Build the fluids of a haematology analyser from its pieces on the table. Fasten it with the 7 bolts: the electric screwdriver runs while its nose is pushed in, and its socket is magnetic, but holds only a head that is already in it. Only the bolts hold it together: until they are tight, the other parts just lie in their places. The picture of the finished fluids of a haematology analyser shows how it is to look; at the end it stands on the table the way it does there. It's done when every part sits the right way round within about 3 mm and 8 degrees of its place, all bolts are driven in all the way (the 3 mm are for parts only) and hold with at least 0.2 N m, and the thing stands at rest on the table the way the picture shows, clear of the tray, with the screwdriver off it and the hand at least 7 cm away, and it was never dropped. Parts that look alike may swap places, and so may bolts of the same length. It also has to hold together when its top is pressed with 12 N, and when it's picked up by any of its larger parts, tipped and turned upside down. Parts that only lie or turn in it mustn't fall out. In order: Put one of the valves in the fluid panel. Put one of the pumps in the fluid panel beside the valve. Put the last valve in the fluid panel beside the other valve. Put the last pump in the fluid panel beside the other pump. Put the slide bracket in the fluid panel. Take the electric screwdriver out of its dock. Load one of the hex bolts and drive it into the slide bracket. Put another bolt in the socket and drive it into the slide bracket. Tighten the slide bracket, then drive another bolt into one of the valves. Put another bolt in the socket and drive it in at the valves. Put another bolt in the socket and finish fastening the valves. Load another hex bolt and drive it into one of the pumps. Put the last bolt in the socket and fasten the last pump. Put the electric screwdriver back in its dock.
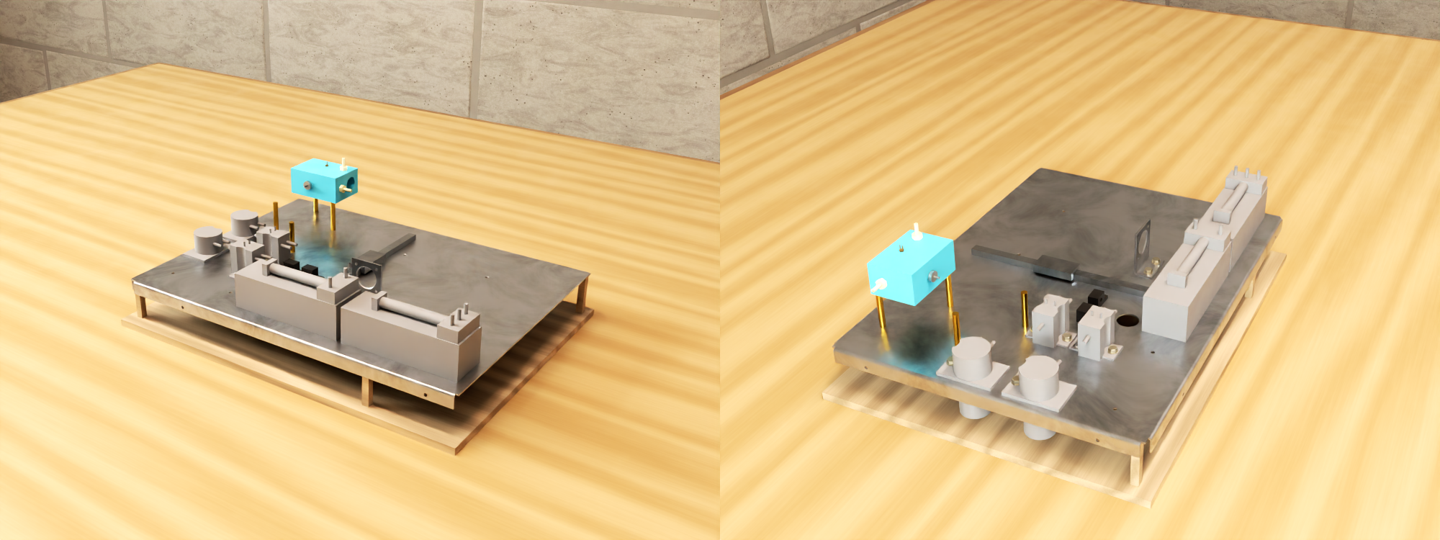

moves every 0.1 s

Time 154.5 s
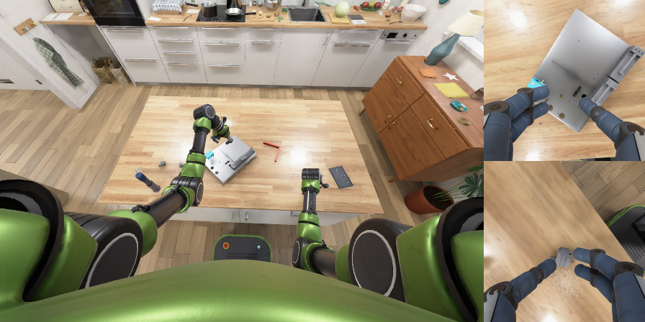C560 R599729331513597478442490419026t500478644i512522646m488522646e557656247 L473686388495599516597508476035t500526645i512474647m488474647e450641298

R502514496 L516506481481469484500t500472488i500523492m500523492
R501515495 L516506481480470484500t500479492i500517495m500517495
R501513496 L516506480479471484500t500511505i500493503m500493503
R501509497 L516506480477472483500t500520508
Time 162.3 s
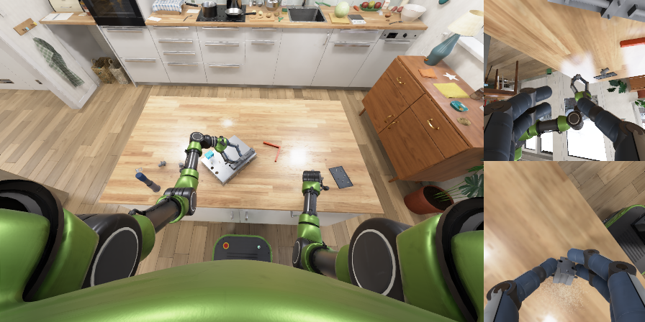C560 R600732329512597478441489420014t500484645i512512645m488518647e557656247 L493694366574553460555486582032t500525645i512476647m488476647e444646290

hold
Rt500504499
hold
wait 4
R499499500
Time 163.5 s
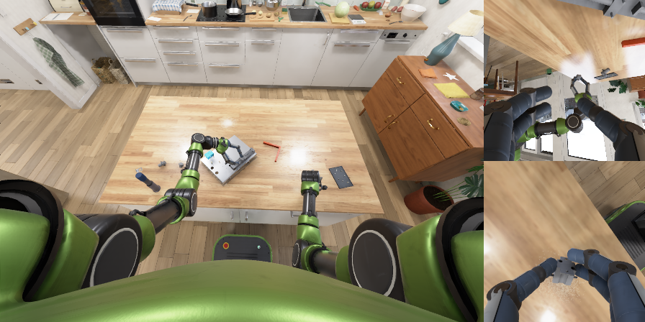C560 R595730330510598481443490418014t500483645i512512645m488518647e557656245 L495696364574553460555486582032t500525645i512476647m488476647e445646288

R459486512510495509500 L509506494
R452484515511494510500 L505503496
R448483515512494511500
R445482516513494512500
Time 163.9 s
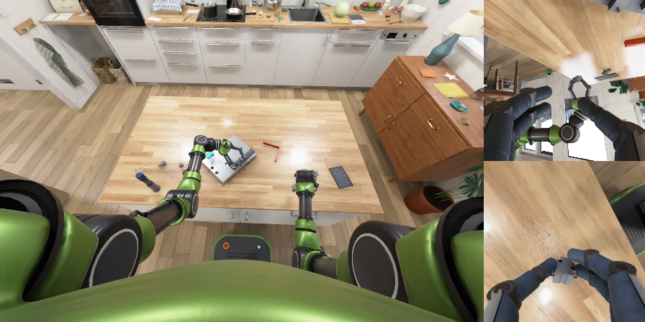C560 R579725336500600494449495414014t500483645i512512645m488518647e555656240 L498698363574553460555486582032t500525645i512476647m488476647e446646288

R445482516513494512500
R444482517513493512500
R445483517513493512500
R444483516513493512500
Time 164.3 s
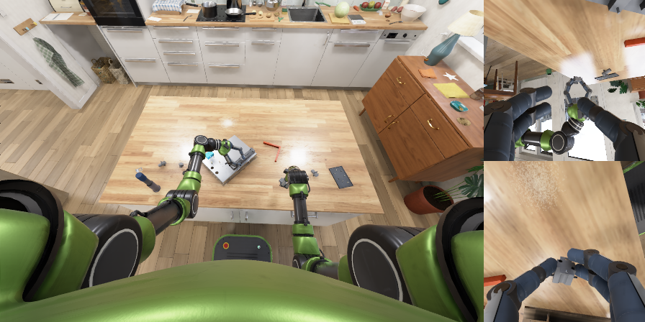C560 R560719342486599508457502410014t500483645i512512645m488518646e556656235 L498698363574553460555486582032t500525645i512476647m488476647e446646288

R445482516513494513500
R444482516513494513500
R445482517513493512500
R445483517513493512500
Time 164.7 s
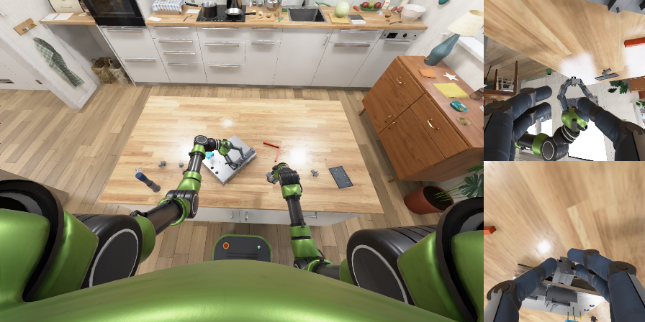C560 R543714347473594520462509408014t500483645i512512645m488518646e557656234 L498698363574553460555486582032t500525645i512476647m488476647e446646288

R447483517513493512500
R449484516512494511500
R455485513511495510500
R461487511509496509500
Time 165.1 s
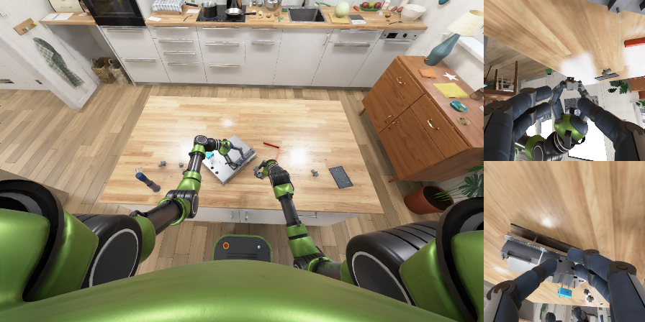C560 R522707354458585531468519407014t500483645i512512645m488518646e557656236 L498698363574553460555486582032t500525645i512476647m488476647e446646288

R469490508508496507500
R474491507506497506500
R478492506505497505500
R481493505504498504500
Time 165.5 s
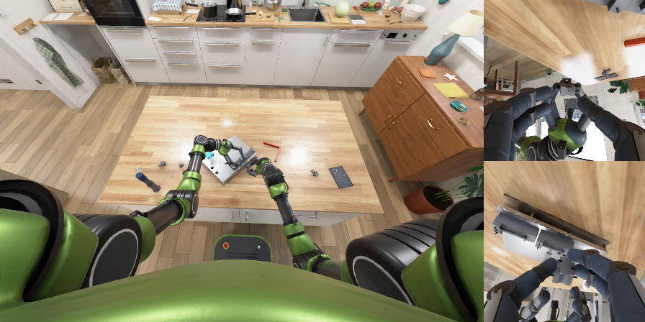C560 R512704357451579536470524408014t500483645i512512645m488518646e557656238 L498698363574553460555486582032t500525645i512476647m488476647e446646288

R487495503503498503500
R493497501
hold
hold
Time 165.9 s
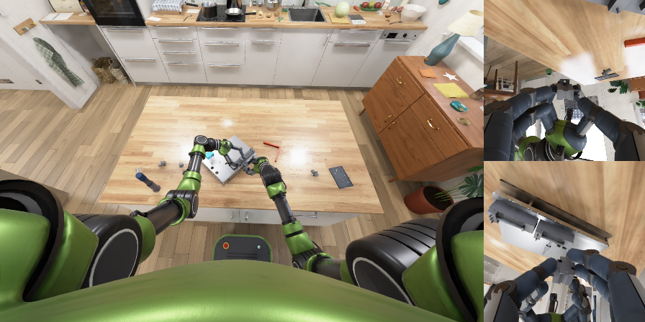C560 R509703358448577537471525408014t500483645i512512645m488518646e557656238 L498698363574553460555486582032t500525645i512476647m488476647e446646288

hold
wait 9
Rt500504499m500491497
hold
Ri500499500
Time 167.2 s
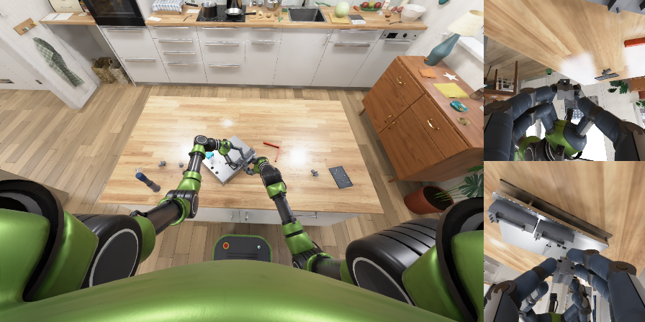C560 R509703358448577537471525408015t500483645i512512645m488518646e557656238 L498698363574553460555486582032t500525645i512476647m488476647e446646288

hold
hold
Rt500505499
hold
L501500499499499501500
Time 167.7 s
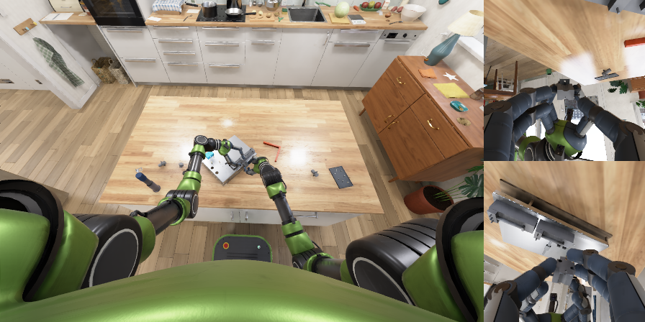C560 R509703358448577537471525408014t500483645i512511645m488517646e557656238 L498698363574553460555486582032t500525645i512476647m488476647e446646288

L502502499498497501500
L505504498498497501500
L507505496
L509505495
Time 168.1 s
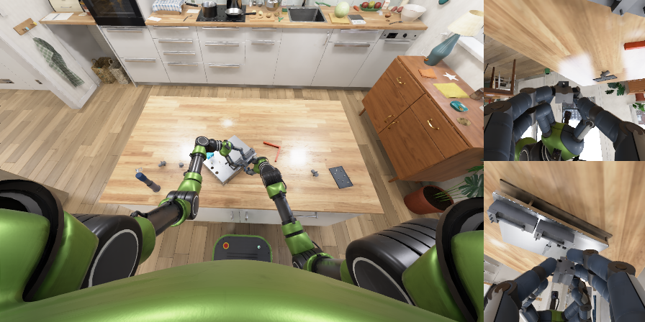C560 R509703358448577537471525408014t500483646i512511645m488517646e557656238 L500699363575553461553488584032t500525645i512476647m488476647e447647287

L509505495
L507504495
L505503496
hold
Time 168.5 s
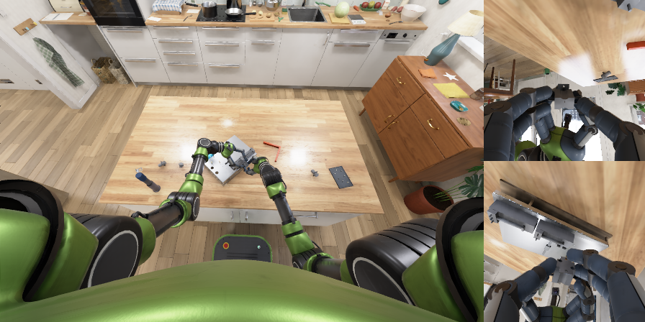C560 R509703358448577537471525408014t500483646i512511645m488517646e557656238 L502701362575553461553488584032t500525645i512476647m488476647e447647286

hold
Lt500499500i500502500m500502500
Rt500505498 Lt500490500i500505500m500505500
hold
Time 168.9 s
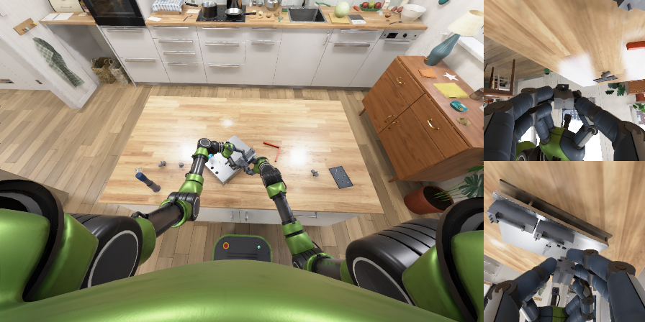C560 R509703358448577537471525408014t500483645i512511645m488518646e557656238 L502701362575553461553488584026t500522646i512479647m488479647e447647286

Lt500495500i500505500m500505500
Lt500495500i500505500m500505500
Rt500504499m500490497 L501500498t500497499i500502499m500502499
Lt500494498i500503499m500503499
